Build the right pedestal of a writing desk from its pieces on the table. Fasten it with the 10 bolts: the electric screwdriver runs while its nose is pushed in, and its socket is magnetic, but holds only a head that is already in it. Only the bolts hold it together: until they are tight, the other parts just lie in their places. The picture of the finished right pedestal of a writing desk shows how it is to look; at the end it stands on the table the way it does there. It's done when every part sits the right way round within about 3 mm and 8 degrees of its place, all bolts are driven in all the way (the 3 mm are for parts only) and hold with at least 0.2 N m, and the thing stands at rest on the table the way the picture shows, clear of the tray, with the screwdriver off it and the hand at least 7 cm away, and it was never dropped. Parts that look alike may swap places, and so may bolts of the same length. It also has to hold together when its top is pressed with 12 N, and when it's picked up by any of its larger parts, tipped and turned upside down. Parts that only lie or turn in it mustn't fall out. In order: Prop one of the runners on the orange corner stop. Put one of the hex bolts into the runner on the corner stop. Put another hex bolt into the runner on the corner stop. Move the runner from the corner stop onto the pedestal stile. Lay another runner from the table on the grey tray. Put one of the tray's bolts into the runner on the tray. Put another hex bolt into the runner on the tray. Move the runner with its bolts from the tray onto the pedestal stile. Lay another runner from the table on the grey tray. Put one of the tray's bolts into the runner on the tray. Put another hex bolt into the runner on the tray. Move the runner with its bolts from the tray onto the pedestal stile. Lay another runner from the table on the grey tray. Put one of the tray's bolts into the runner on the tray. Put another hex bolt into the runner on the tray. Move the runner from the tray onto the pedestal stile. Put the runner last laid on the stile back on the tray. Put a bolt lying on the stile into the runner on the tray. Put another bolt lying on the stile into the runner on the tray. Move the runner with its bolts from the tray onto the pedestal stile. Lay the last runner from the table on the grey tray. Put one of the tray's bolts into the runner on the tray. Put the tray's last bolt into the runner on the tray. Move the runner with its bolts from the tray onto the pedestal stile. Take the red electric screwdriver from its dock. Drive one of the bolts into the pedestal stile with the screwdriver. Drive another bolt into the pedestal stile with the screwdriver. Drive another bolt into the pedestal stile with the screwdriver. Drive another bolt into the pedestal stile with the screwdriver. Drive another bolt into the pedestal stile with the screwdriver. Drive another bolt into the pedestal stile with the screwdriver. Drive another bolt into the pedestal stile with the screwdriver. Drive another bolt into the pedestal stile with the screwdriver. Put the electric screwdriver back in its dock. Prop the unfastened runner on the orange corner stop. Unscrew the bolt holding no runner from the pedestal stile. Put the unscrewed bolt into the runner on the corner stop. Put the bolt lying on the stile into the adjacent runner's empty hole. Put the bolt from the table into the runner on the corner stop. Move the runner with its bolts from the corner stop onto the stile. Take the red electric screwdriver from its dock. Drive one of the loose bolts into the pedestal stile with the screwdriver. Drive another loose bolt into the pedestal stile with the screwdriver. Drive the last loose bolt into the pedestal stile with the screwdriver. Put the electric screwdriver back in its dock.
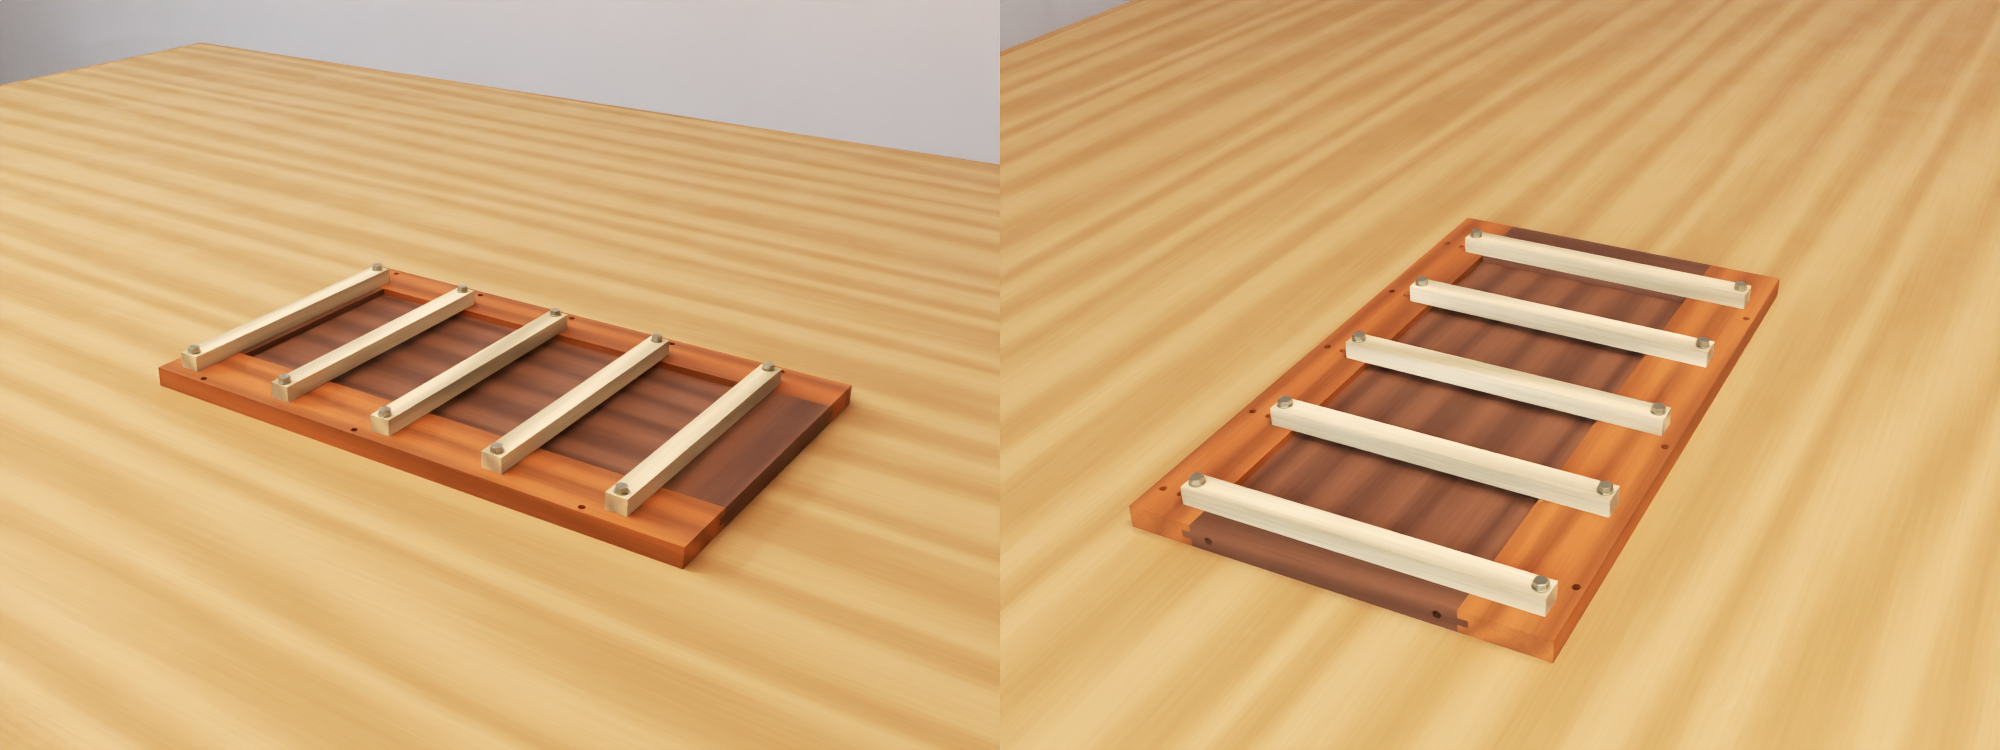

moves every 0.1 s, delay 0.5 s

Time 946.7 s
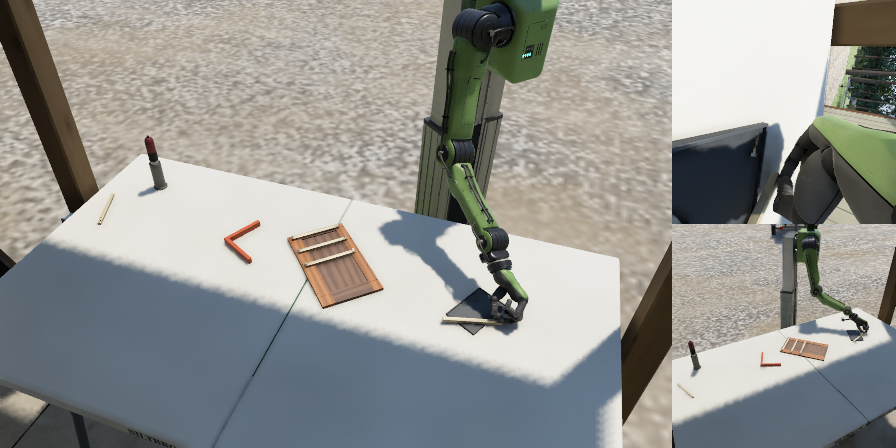C540 R612791493459557429591517462000t517539606i519552608m506544568r490541561e589724597

hold
hold
hold
hold
hold
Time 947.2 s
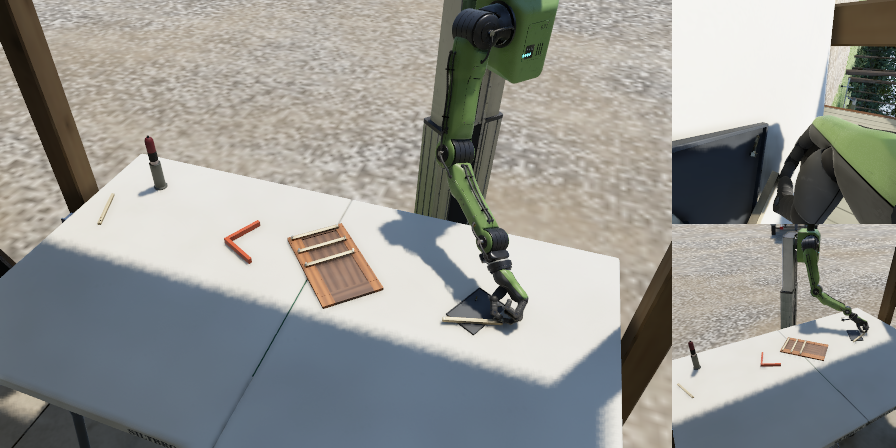C540 R612791493459557429591517462000t517539606i519552608m506544568r490541561e589724597

hold
hold
hold
hold
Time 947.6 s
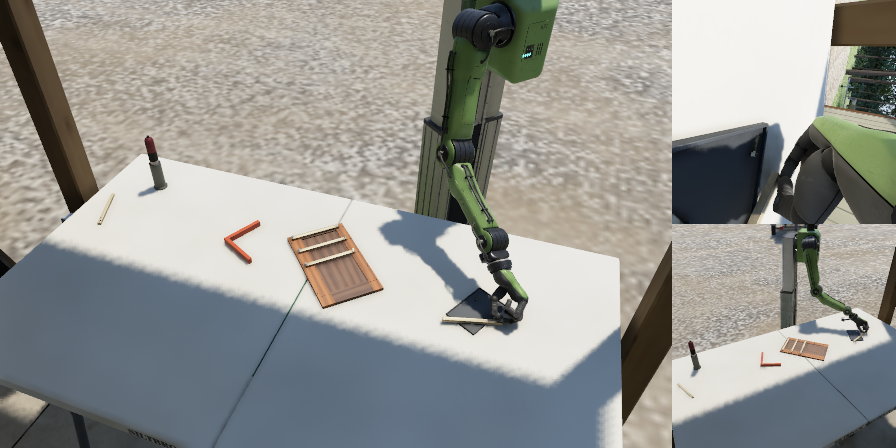C540 R612791493459557429591517462000t517539606i519552608m506544568r490541561e589724597

hold
hold
hold
hold
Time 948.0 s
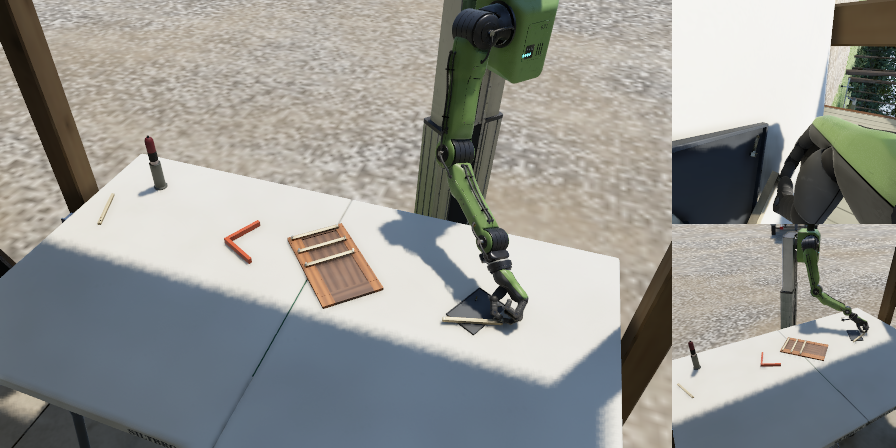C540 R612791493459557429591517462000t517539606i519552608m506544568r490541561e589724597

R500500501499499500500
R500500501497498500500
R500500501495497499500
R500500501493497499500
